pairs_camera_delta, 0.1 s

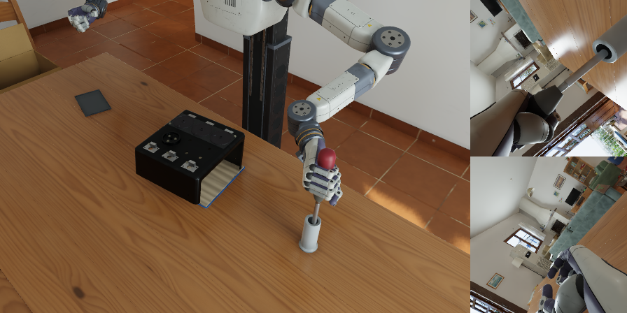R -494 -467 1342, 62 39 -69, -78 41 -47, 3, tips 17 34 107, 18 60 108, 7 43 74, -10 40 66, -21 39 59. L 234 81 839, 74 51 -44, 67 -59 44, 0, tips 37 -66 100, 20 -35 72, 5 -33 72, -9 -28 68, -21 -28 65. Base. Camera 1611, 0 -75 -66

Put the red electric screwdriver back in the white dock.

R: position x=+0 y=+0 z=+0 rotation rx=+0.0 ry=-0.1 rz=-0.1 grip=+1 thumb thumb_x=+0 thumb_y=-1 thumb_z=+1 index index_x=+0 index_y=+0 index_z=+0 middle middle_x=+0 middle_y=+0 middle_z=+0 ring ring_x=+0 ring_y=+0 ring_z=+0 little little_x=+0 little_y=+0 little_z=-1 | L: position x=-1 y=+22 z=+19 rotation rx=+0.2 ry=-0.1 rz=+0.3 thumb thumb_x=-2 thumb_y=-5 thumb_z=-3 index index_x=+2 index_y=-7 index_z=-19 middle middle_x=+0 middle_y=-11 middle_z=-15 ring ring_x=-2 ring_y=-16 ring_z=-13 little little_x=-1 little_y=-12 little_z=-20 | base forward=+0 left=+0 turn_left=+0.0
